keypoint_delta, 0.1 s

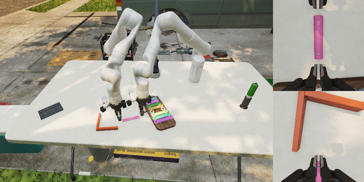R -133 750 681, 4 100 1, -25 0 97, 6. L 8 750 720, -3 100 -1, -26 0 97, 7. Camera 790, -2 62 78, 100 3 0

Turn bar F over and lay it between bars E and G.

R499510501502500496500500505 L499511501499500503501500495
